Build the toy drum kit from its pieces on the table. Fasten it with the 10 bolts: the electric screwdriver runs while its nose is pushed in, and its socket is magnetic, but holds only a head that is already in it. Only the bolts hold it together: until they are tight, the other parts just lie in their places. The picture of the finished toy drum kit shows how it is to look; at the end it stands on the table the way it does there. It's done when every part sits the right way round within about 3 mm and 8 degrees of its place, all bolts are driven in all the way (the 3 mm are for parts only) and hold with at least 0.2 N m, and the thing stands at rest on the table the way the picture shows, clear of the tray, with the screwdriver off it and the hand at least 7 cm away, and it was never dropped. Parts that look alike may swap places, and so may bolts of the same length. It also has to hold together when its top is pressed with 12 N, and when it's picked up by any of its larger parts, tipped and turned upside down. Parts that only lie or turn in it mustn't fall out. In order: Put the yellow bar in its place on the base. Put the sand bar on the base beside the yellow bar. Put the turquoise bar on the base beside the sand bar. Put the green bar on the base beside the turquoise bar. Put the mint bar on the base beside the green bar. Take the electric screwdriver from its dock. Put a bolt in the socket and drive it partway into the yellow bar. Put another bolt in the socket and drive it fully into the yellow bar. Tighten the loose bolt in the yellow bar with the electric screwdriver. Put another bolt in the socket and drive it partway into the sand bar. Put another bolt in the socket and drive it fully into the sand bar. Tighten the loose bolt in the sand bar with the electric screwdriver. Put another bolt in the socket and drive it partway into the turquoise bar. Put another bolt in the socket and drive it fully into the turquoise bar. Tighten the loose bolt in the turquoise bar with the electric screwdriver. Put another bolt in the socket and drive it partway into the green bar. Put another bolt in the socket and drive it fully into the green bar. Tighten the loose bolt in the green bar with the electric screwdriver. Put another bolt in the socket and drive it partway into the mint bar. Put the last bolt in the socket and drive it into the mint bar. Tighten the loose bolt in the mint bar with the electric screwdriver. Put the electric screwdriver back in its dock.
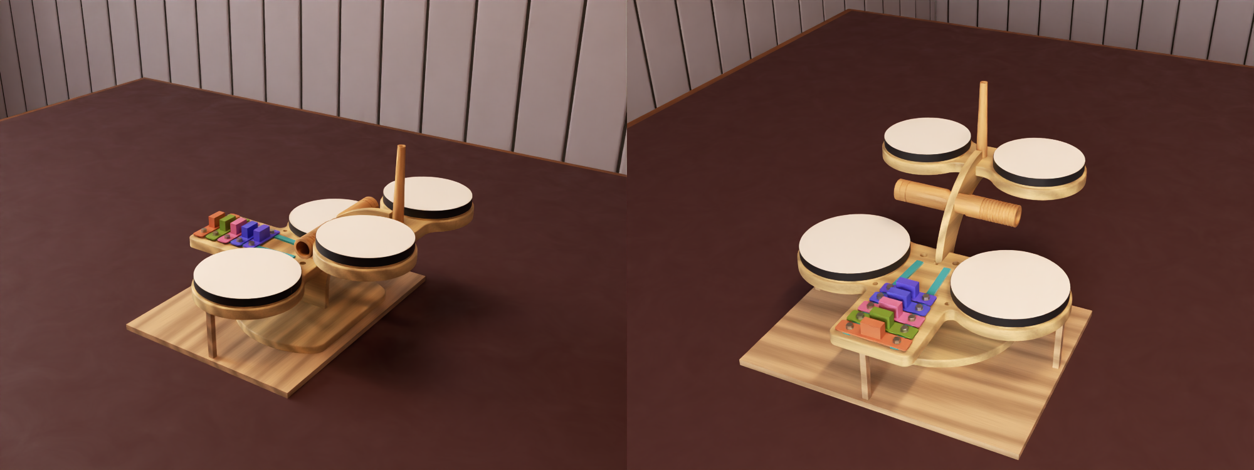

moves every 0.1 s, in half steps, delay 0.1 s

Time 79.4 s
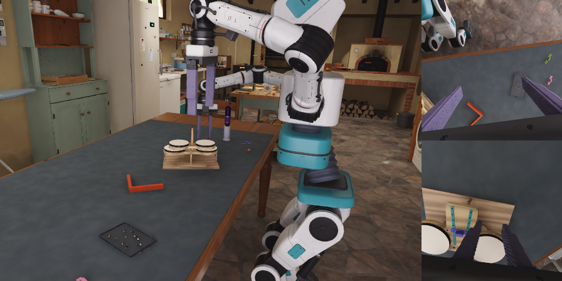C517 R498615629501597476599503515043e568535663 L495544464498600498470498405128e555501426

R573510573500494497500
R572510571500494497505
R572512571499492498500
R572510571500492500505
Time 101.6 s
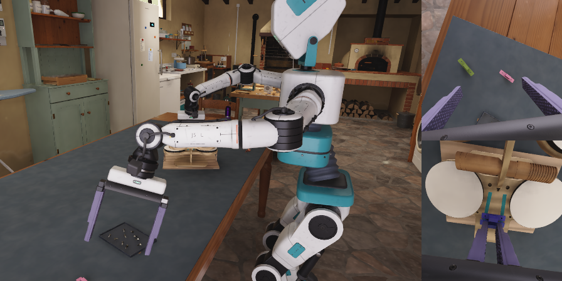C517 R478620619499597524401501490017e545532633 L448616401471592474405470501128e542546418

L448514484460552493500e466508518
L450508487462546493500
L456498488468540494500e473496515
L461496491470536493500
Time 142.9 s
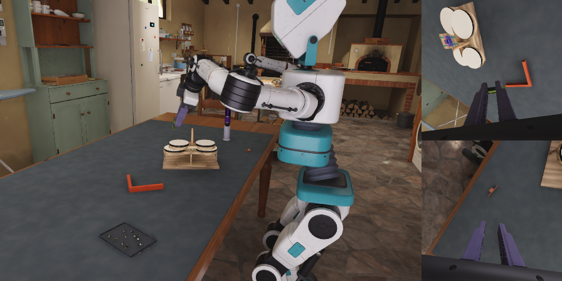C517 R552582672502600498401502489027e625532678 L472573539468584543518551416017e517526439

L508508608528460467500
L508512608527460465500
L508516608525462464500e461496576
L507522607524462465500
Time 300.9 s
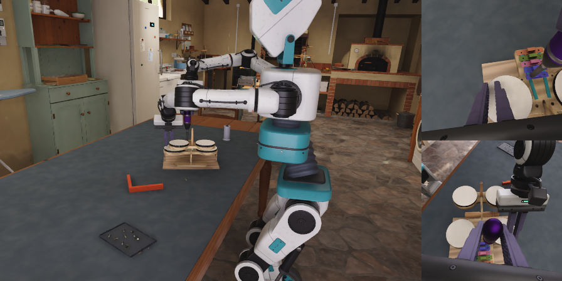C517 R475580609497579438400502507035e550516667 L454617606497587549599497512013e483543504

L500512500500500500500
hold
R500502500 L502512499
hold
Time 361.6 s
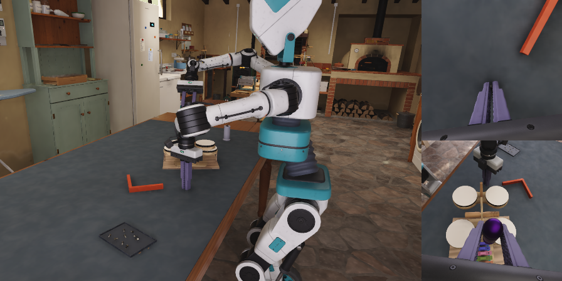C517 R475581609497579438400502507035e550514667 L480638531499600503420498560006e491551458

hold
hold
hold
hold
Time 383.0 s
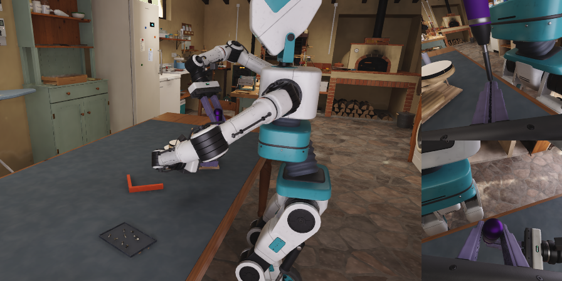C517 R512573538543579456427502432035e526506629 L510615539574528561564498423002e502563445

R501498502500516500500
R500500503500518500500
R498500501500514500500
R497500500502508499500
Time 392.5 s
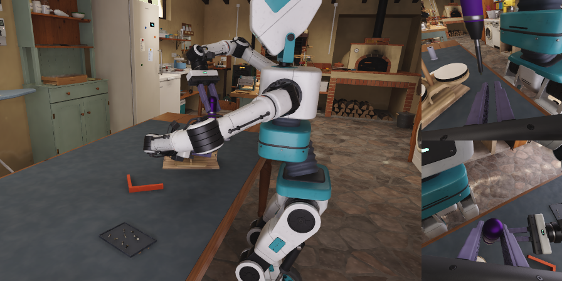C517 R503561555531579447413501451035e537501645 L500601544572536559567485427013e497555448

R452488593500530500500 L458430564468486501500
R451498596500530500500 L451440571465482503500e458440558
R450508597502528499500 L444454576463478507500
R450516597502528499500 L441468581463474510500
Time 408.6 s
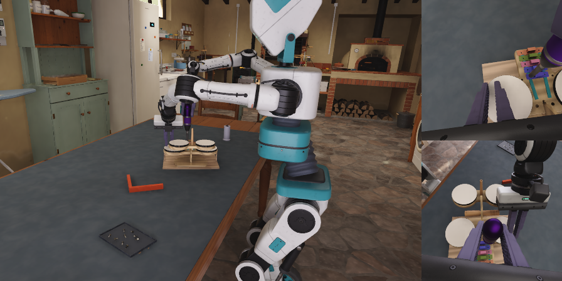C517 R475583610496579438400501507035e550515667 L454617606496587549599497512013e483536507

hold
hold
hold
hold
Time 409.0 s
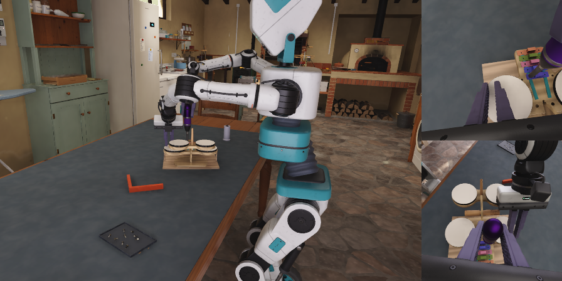C517 R475583610496579438400501507035e550515667 L454617606496587549599497512013e483536507

hold
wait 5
R497500500
hold
R500500500
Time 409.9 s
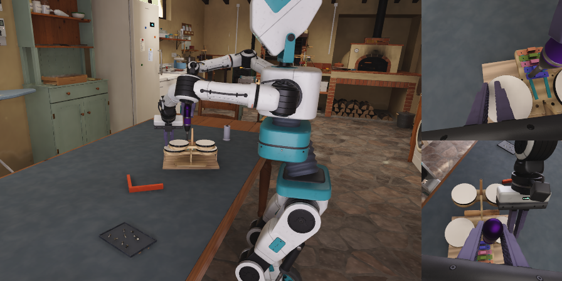C517 R474583610497579438400501507035e549515667 L454617606496587549599497512013e483536507

R500500503
hold
R497500502
R498500497
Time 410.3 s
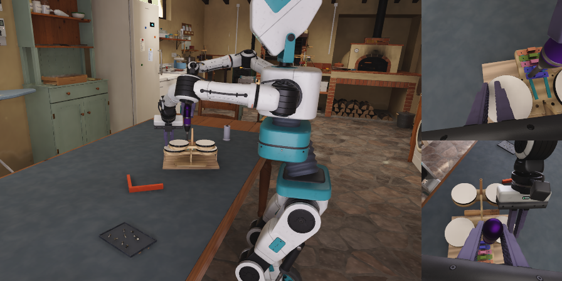C517 R474583610497579438400501507035e549516667 L454617606496587549599497512013e483536507

hold
R502500499
hold
R500500503
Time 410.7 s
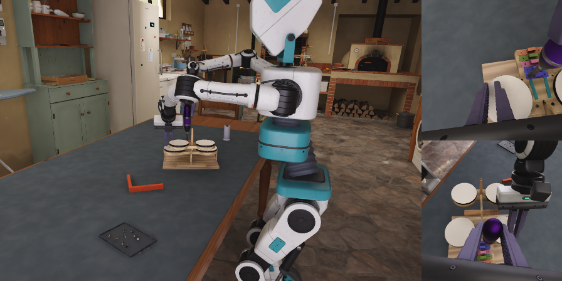C517 R475583610496579439400501507035e549515667 L454617606496587549599497512013e483536507

R498500501500500500500
hold
R497502500
hold
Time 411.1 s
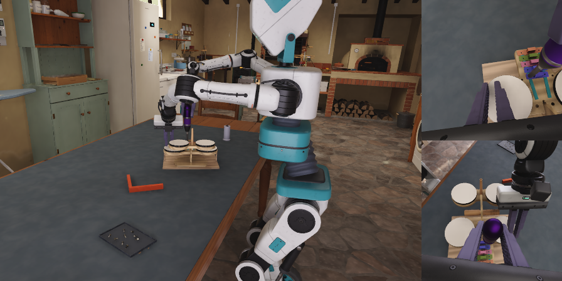C517 R475583610497579439400501507035e549515667 L454617606496587549599497512013e483536507

hold
R500502500
hold
hold
R498502501
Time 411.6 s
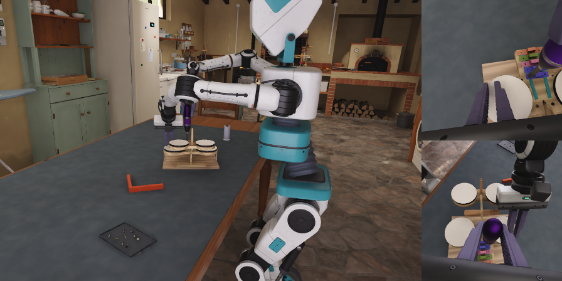C517 R475583610496579439400501507035e550515667 L454617606496587549599497512013e483536507

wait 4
R498498501
R498496501
hold
R499496498
R500498500
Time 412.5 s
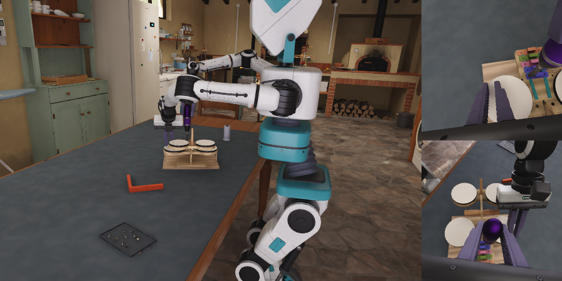C517 R475583610496579439400501507035e550515667 L454617606496587549599497512013e483536507

hold
R498500501
R497500500
R499500498
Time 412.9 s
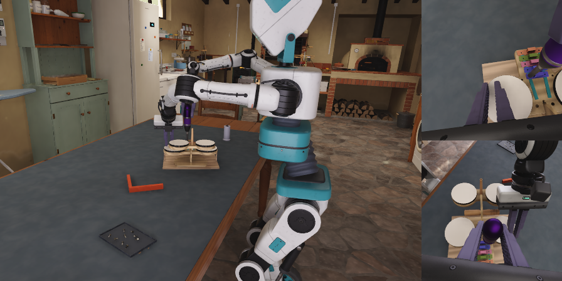C517 R475583610496579439400501507035e549515667 L454617606496587549599497512013e483536507

hold
R501500502
hold
R498500501
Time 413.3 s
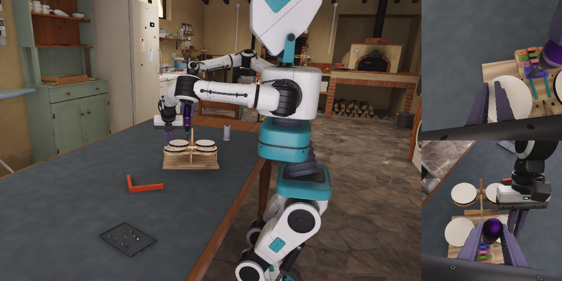C517 R475583610496579439400501507035e550515667 L454617606496587549599497512013e483536507

R496500501
R497500500
hold
R500500500
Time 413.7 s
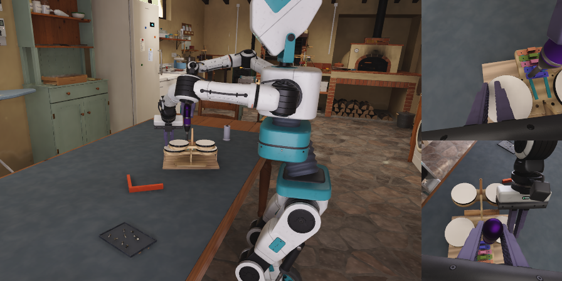C517 R474583610497579439400502507035e549515667 L454617606496587549599497512013e483536507

hold
R500502500
R498502501
hold
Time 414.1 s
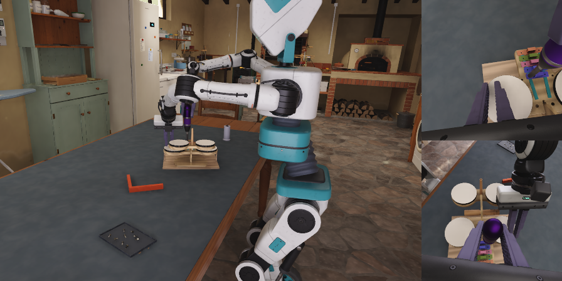C517 R475583610496579439400501507035e549515667 L454617606496587549599497512013e483536507

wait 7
R500506500
R500510500
R500514500
R500514500
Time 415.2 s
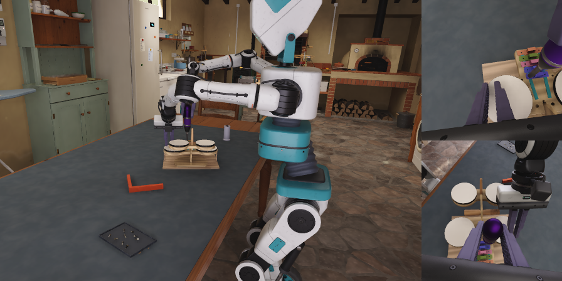C517 R475584610496579439400501507035e549516667 L454617606496587549599497512013e483536507

hold
hold
R497512500
hold
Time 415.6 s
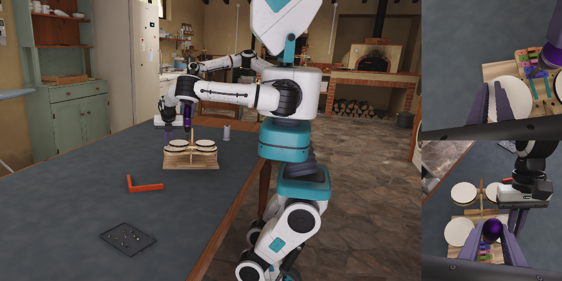C517 R475584610496579439400501507035e549516667 L454617606496587549599497512013e483536507

hold
hold
hold
hold
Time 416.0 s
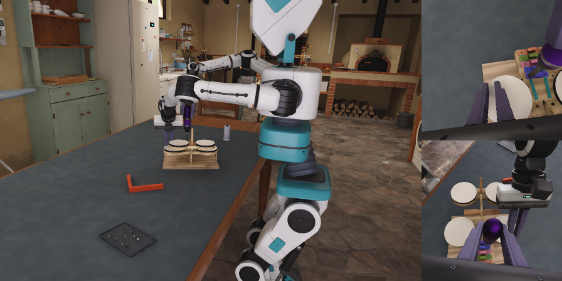C517 R475584610497579439400501507035e549516667 L454617606496587549599497512013e483536507

hold
hold
R500504500
R500498500
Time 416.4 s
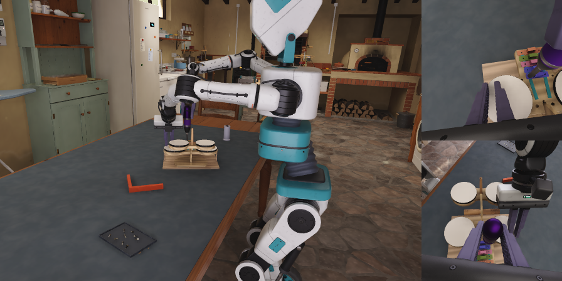C517 R475585610497579439400501507035e549516667 L454617606496587549599497512013e483536507

R500492500
R499486498
R497480500
R498476501
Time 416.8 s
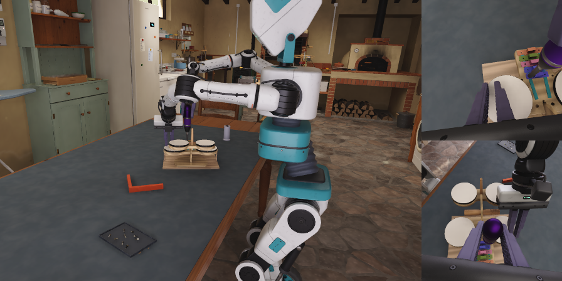C517 R475583610496579439400501507035e550515667 L454617606496587549599497512013e483536507

R500488500
R500496500
hold
hold
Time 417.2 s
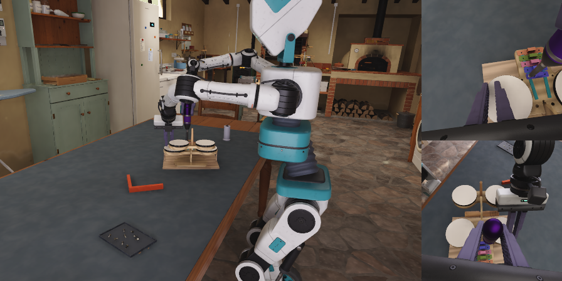C517 R475580610496579439400501507035e550514667 L454617606496587549599497512013e483536507

hold
hold
hold
hold
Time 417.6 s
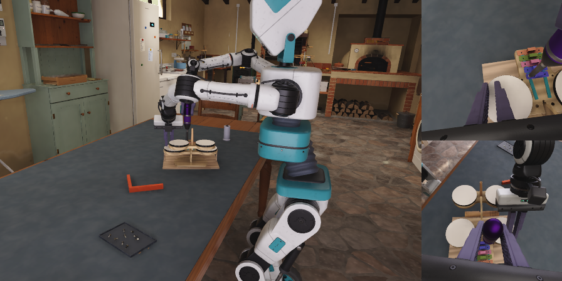C517 R475580610496579439400501507035e550514667 L454617606496587549599497512013e483536507

hold
hold
hold
hold
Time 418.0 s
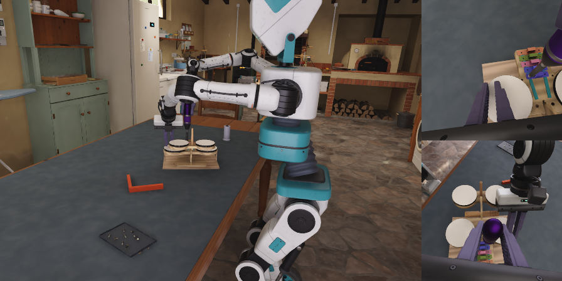C517 R475580610496579439400501507035e550514667 L454617606496587549599497512013e483536507

hold
hold
hold
hold
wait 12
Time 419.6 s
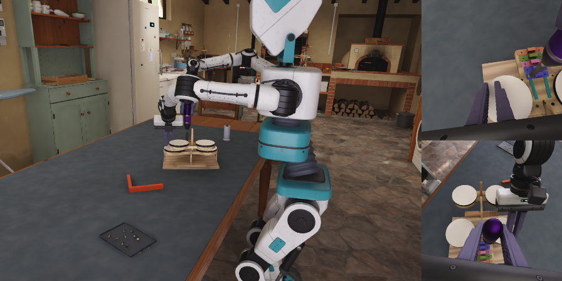C517 R475580610496579439400501507035e550514667 L454617606496587549599497512013e483536507

hold
hold
hold
hold
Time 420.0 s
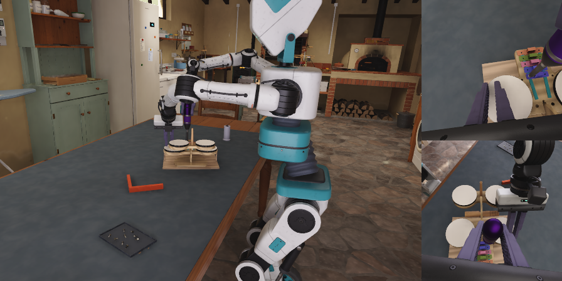C517 R475580610496579439400501507035e550514667 L454617606496587549599497512013e483536507

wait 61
R500496500 L502508499
R500488500 L502498499e501492502
R502476496 L501484494
R510462480500496500500 L499462478499498498500
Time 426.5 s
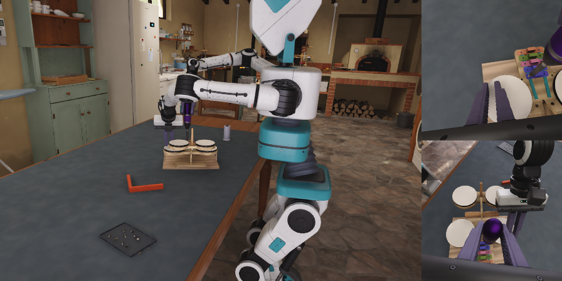C517 R475578610496579439400501507035e550513667 L454616606497587549599497512013e483534506

R522452459500490500500 L496446458497496500500
R532446439500486500500e500466483 L494440435494494499500
R540444426499484498500 L495438416492492499500
R542448419499484498500 L495440406492492499500e509442428
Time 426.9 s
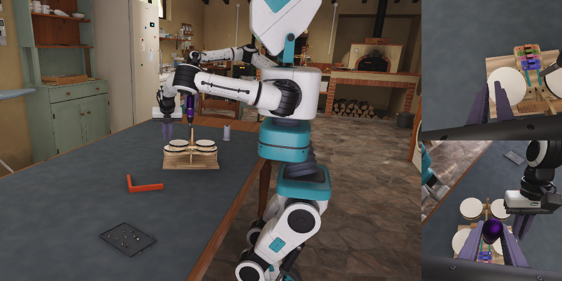C517 R480569600501579439400501500035e551509665 L453605595495589546599497516013e483527499

R544456415500482500500 L494446405490492497500
R546464411498482501500 L496456401490490497500
R547472408497482500500 L496462396490490497500
R548480407499480498500 L494468395489490496500e525474429
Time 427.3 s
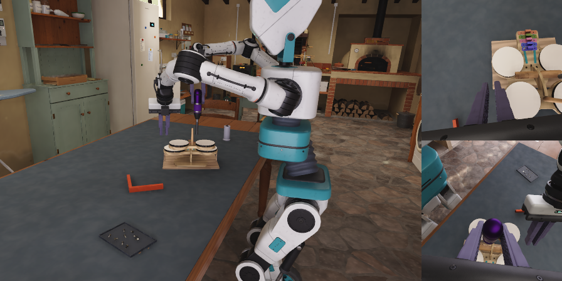C517 R490560580509579439401501486035e549502660 L452594574493591540597498523013e486516482

R549488404500480500500 L493476393489490496500
R550496406500480500500 L494484390489490496500
R549504409498480501500 L494490388489490496500
R548516410497480500500e469490451 L494496388489490496500e531496435
